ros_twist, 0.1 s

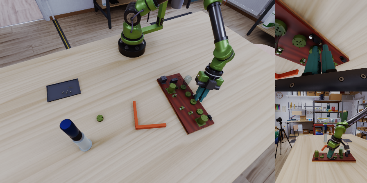R 492 78 45, 22 -28 -93, 69 72 -5, 10. Camera 622 -380 588, -45 34 -83, 52 85 7

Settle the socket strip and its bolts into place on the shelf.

twist: {linear: {x: 0.000, y: 0.000, z: 0.034}, angular: {x: 0.00, y: 0.00, z: 0.00}}
gripper: {position: 0.010}
